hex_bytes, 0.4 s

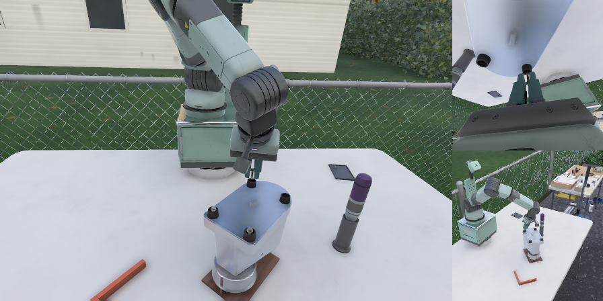R 74 312 512, 7 92 39, -99 1 16, 11. Camera 551, 2 45 89, 100 -4 0

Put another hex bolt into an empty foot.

8178018278047F27FFFFF
